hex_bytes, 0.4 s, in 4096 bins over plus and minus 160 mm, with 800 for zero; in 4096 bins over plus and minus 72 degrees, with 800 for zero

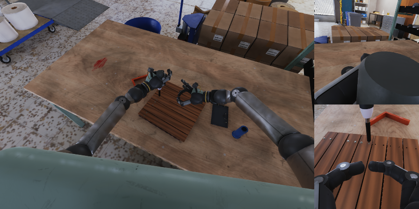R 117 664 455, -87 40 29, 32 0 95, 5, tips 0 -12 129, 23 103 129, 0 10 131, -23 101 131. L 63 558 554, 74 -3 67, 67 -3 -74, 0, tips 0 0 138, 23 31 53, 0 17 78, -23 34 49. Base. Camera 768, 0 86 52, 100 0 0

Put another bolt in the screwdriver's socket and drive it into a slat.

800800800800800800F628008008008008008008008008008008008008207F37E9800800800FFF8007DC7E58008008008007F280D800800800800800800
